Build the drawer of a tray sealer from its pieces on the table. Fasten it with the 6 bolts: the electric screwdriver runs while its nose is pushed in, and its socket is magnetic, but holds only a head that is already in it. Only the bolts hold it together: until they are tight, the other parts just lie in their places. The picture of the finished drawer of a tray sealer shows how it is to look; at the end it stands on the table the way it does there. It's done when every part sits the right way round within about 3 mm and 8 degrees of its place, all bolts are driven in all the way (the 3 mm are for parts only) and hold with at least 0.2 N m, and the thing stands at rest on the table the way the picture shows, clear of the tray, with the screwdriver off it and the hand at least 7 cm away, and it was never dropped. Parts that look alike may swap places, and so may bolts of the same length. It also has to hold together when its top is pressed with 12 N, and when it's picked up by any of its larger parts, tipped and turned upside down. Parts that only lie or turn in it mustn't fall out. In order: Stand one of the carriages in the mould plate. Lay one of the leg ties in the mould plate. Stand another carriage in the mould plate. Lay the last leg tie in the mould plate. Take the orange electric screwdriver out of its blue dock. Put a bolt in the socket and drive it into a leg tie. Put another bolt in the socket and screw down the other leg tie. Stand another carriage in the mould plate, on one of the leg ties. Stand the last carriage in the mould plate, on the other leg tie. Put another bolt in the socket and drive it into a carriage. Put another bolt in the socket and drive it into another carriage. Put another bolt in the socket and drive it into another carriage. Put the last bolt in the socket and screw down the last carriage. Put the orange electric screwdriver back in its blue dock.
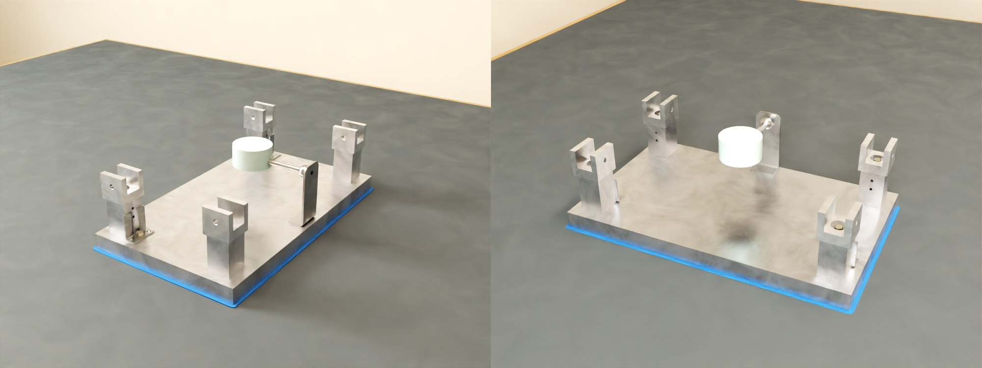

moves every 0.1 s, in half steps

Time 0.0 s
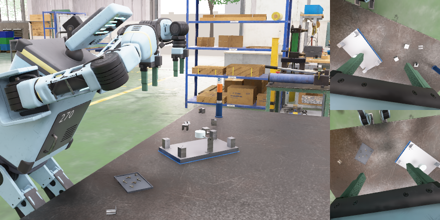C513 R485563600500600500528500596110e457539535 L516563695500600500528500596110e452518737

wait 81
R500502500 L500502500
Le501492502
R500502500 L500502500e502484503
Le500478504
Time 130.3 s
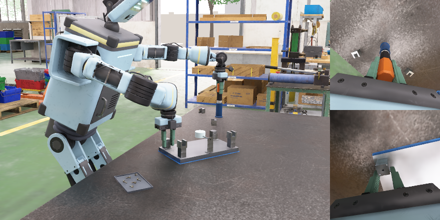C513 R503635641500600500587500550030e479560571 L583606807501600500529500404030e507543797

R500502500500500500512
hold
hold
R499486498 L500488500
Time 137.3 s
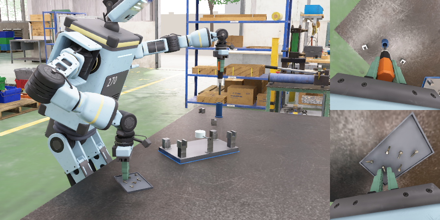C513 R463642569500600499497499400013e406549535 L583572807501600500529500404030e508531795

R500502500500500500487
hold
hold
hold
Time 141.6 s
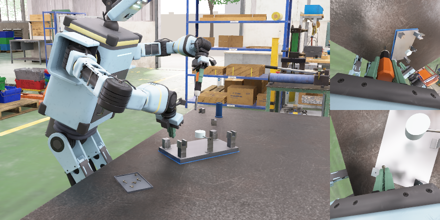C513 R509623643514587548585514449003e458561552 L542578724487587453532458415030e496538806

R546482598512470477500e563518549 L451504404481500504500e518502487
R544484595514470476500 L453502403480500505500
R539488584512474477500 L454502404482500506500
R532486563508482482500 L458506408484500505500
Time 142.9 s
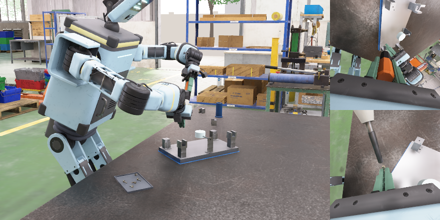C513 R520619666518578560596500472003e473566566 L527585693483577438534446423030e506542797

hold
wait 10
R500498500
R499492503498500501500
R498488504
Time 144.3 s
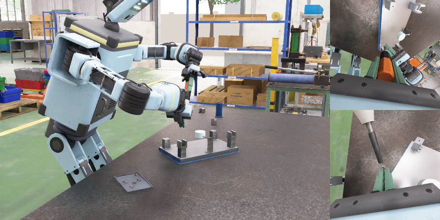C513 R520618666517578560596500472003e473566566 L527584693483577438534446423030e506542798

R499490505
R500492504
R499494503
R499496503
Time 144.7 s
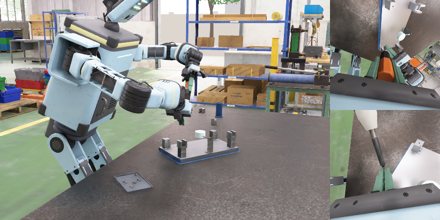C513 R519616667517578560596500472003e474565567 L527584693483577438534446423030e506542798

R501496502
hold
R501498502
hold
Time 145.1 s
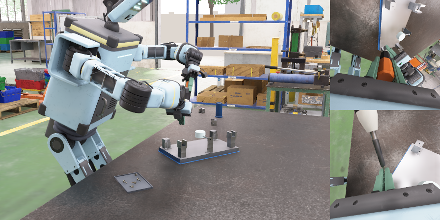C513 R520616668517578560596500472003e474565567 L527584693483577438534446423030e506542798

R498496501
R498496501
R501496502
hold
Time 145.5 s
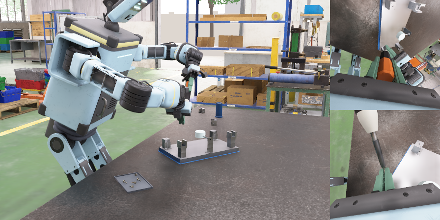C513 R520615668517578560596500472003e474564567 L527584693482576438534446423030e506542798

hold
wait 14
R501496502
R500494504
R502492508
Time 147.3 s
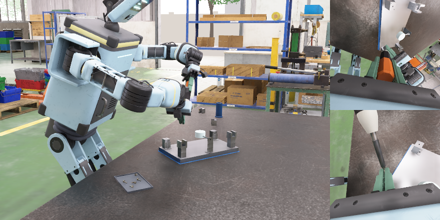C513 R520615668517579559596500472003e474564567 L527584693482576438534446423030e506542798

R502490508
R502490508
R502490508e506490503
R501492506
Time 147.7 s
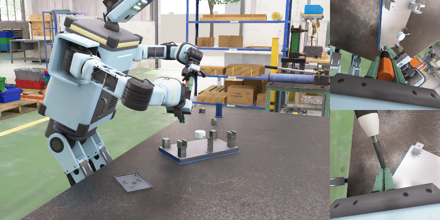C513 R520614669517579559596500472002e476563568 L527584693483577438534446423030e506542798

hold
hold
R500498500
R500502496
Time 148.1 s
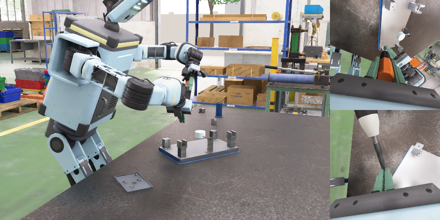C513 R520614669517579559596500472002e476563568 L527584693483577438534446423030e506542798

R498504497
R499504498500500500500
R499502498
hold
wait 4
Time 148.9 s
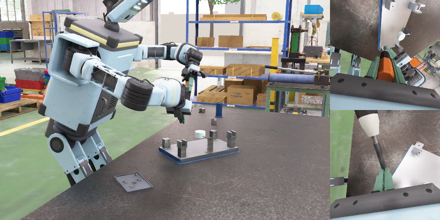C513 R520615668517578560596500472002e475563568 L527585692483577438534446423030e506542798

hold
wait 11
R500502500500500500514
R500502500500500500513
hold
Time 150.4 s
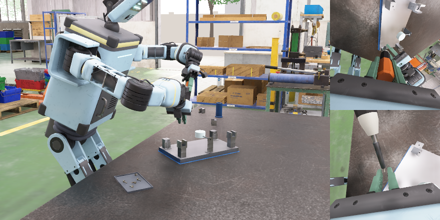C513 R520615668517578559596500472015e475563568 L527584693483577438534446423030e506542798

hold
hold
R496488489501502502500
R488476472499504503500
R477482449498514513500 L501488506499500498500
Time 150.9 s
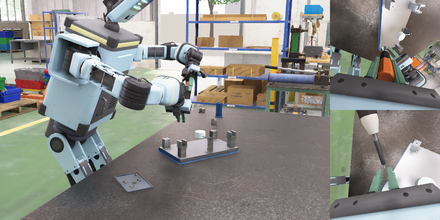C513 R518612664517579559595502469015e473562565 L527584693483577438534446423030e506542798

R467498427495528524500 L502474511502502496500e496482505
R461510414494538529500 L491478484510508490500
R457516409493540532503 L475492445518516483500
R455520406493542532500e440484449 L464502422521520481500
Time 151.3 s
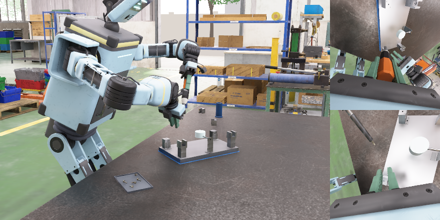C513 R509614645515585550580520443018e462559554 L524581686486584448522451416030e511539792

R456520405491544528500 L462502418523522480500
R456518405491544528495 L461502421524524481500
R455520406491544528500 L461502421524524481500e554462374
R457518407489544525500 L460502419525524483500
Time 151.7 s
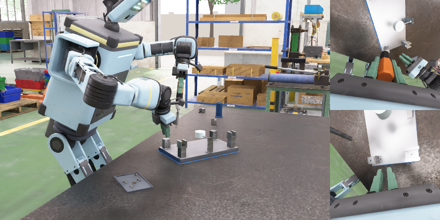C513 R500618624512591540550529419013e448556544 L515582668491594467500467406030e525532767

R457518407489546525500 L462502418525524483500
R458518404490546522500 L464502419524524486500
R460518403489546520500e433478476 L465502421525524488500
R458516404489548520500 L464502419525524488500
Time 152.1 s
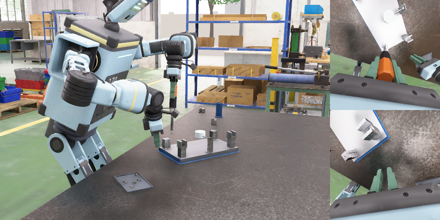C513 R491622603509595528513527405013e432552537 L508583650497599488479488403030e529525735

R457516407488548519500 L466502422523524489500
R457518407487548517500 L475510445517518493500
R459520406487550514500 L487520470508510498500
R458520408487550514500 L497518490
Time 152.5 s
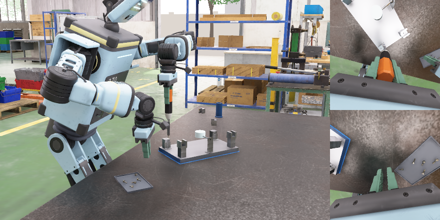C513 R481626582506598517473518405013e417549535 L503587640500600499468500405030e525524714

R455516410486548512500 L500506500500500500500
R456516408485548511500
R459518406485550511500
R465528412486546508500
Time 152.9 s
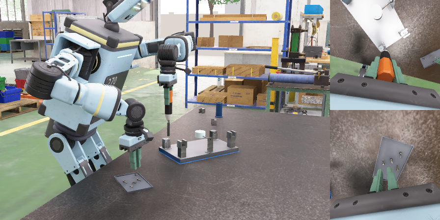C513 R472630561502600505439505421013e406546534 L503587640501600499468500405030e525524714

R469536423487540505500
R477540449490528503500
R489538477
R497524495498502501500
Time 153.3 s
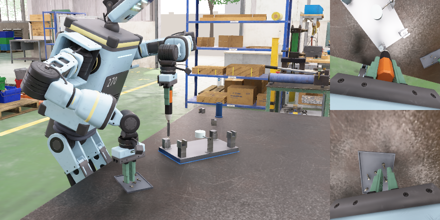C513 R468639552500600500427500432013e403546535 L503587640501600499468500405030e525524714

R500508500
hold
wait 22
R503504501 L500504500
R503510501 L499514503
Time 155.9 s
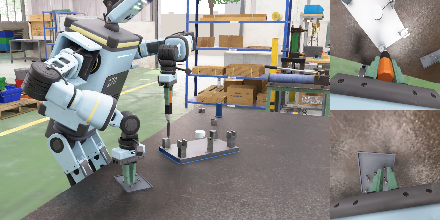C513 R469639552500600500427500432013e404547535 L503587640501600499468500405030e525525714

R501512502 L499522503e500506500
R500510500 L501526502
R500508500 L499528503
R498508501 L496528505
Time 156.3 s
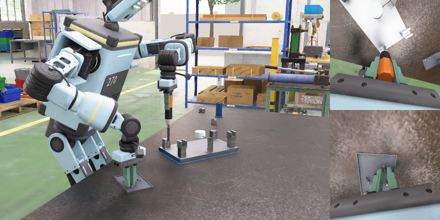C513 R469642552500600500427500432013e405547535 L503594641500600499468500405030e526527714

R500504500 L498518504
R500504500 L499514503
L501510502
R500502500502500499487 L500508500
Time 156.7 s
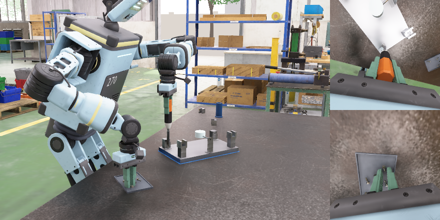C513 R469642552500600500427499432013e405547535 L503597641501600499468500405030e526529714

L500506500
hold
L500500500
hold
L500500500
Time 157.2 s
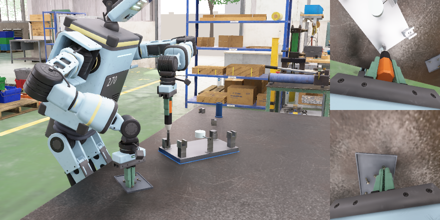C513 R469642552500600500427500432003e405547535 L503599641501600499468500405030e526530714

hold
L499500498
L499502498
hold
hold
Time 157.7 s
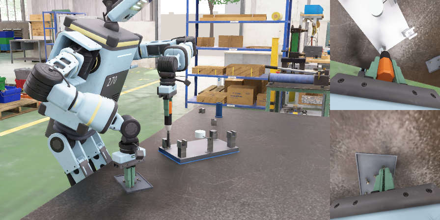C513 R469642552500600500427500432003e405547535 L503599641501600500468500405030e526530713

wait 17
L500500500
L500504500
L500510500
L500512500
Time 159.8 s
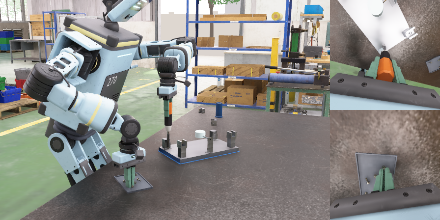C513 R469642552500600500427500432003e405547535 L503601641501600499468500405030e526531713

L500512500
L500514500
L500510500
hold
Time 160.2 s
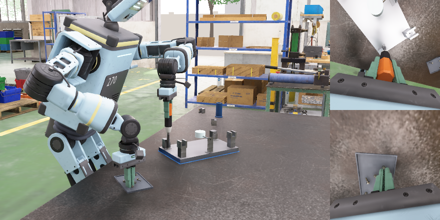C513 R469642552500600500427500432003e405547535 L503602641501600500468500405030e526532713

L500510500
hold
hold
L500510500
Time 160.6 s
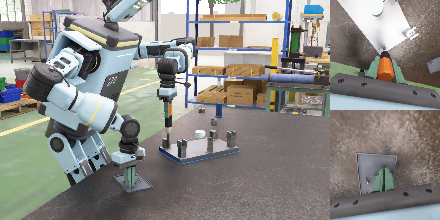C513 R469642552500600500427500432003e405547535 L503602641501600500468500405030e526532713

hold
L500510500
L498512501
hold
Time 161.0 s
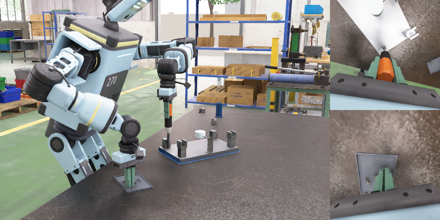C513 R469642552500600500427500432003e405547535 L503602641501600500469500405030e526532713

hold
L500510500
L500510500
L500510500
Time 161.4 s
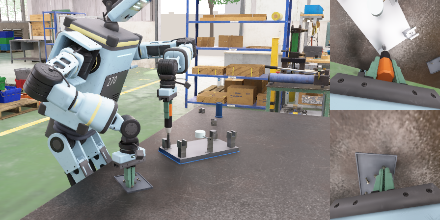C513 R469642552500600500427500432003e405547535 L503602641501600500469500405030e526532713

L500512500
hold
hold
hold
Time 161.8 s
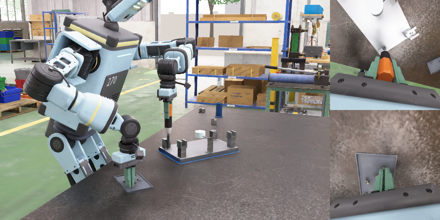C513 R469642552500600500427500432003e405547535 L503602641501600500469500405030e526532713

hold
hold
hold
L500512500
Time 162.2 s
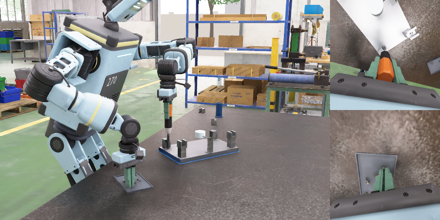C513 R469642552500600500427500432003e405547535 L503603641501600500468500405030e526532713

hold
hold
hold
hold
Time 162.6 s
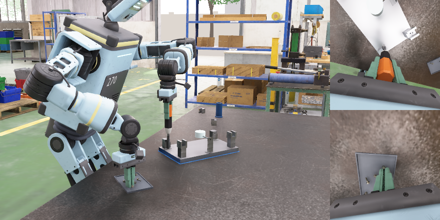C513 R469642552500600500427500432003e405547535 L503603641501600500468500405030e526533713

hold
hold
L500510500
L498512501
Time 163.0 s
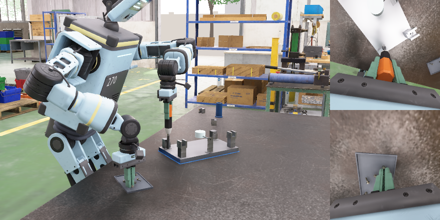C513 R469642552500600500427500432003e405547535 L503603641501600500469500405030e526533713

hold
hold
hold
Le504590511
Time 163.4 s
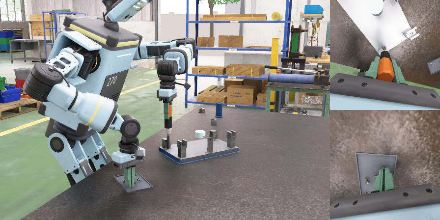C513 R469642552500600500427500432003e405547535 L503603641501600500468500405030e526533713

hold
hold
hold
hold
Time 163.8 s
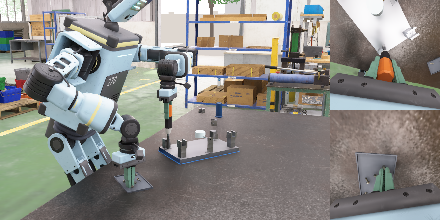C513 R469642552500600500427500432003e405547535 L503603641501600500469500405030e526543714

hold
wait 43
R501498502
R503480505500496500500
R509462511502490496500
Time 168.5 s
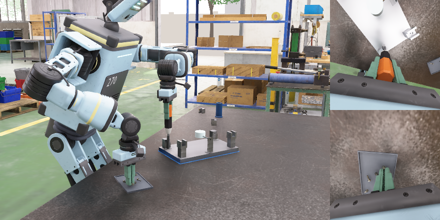C513 R469639553501600500428501430003e405547535 L503603641501600500469500405030e526543714

R519460528509472492500
R530466547514452488500
R538474557513442483500
R540478558514438480500
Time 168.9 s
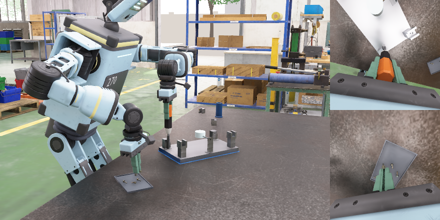C513 R476632564509599511459514410003e404546535 L503603641501600500469500405030e526543714

R540482560515438478500
R540482560513440474500e518498499 L500508500
R540480560509442472500 L500494500
R541478559508442470500 L500476500
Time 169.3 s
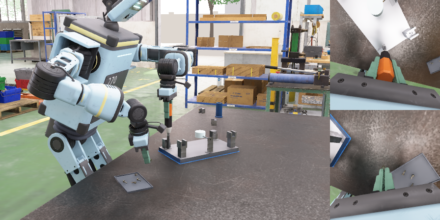C513 R484628577519595526507525403003e408546534 L503602641501600500468500405030e526542714

R537482560505442469500 L501456497
R537478560503442466500 L504434491497500502500
R536478558502444464500 L517434481484504512500
R536478558502446464500 L530444471469506523500
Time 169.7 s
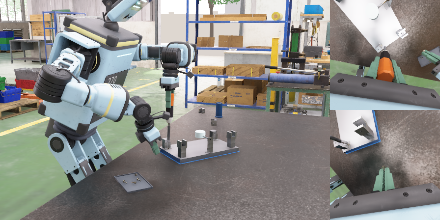C513 R492623590529588539553519418003e412548535 L505589638494599491467490406030e527538716

R536478558501450462500 L542460464458508531500
R534480554500454463500e525506499 L548472459448508535500
R526484541499464470500 L546480455446506534500
R518488527500476479500 L538486455451506531500
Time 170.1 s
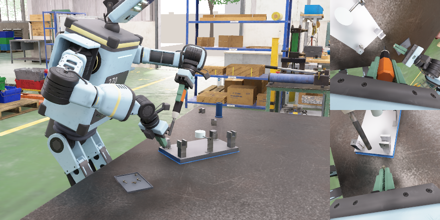C513 R499619600535580549579503439003e418550535 L515583629469585456470448420030e529550728

R508494514500488488500 L518500459465504520500
L499518470484502509500
L493514483495502503500
L497504495498500501500
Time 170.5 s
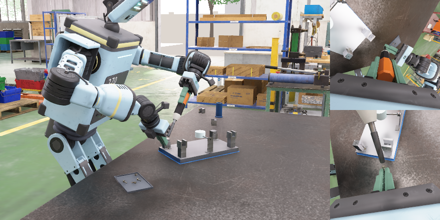C513 R499619601536579550581500441003e418550535 L516585623463577448472437427030e528557727

R500500500500500500500
hold
hold
hold
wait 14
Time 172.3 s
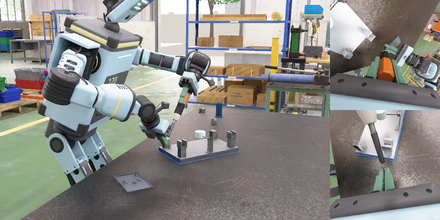C513 R500619601536579550581500441003e418550535 L516585623463577448473437427030e527558727

R503496501
R505490504
R506488506
R502492503
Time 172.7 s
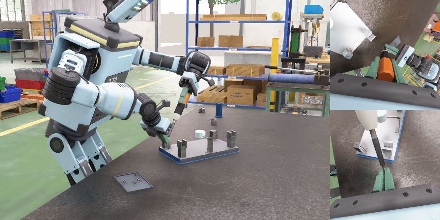C513 R501617602536579550581500441003e419550535 L516585623463577448473437427030e527558727

R499496503
R499496503
R501498502
R503498501
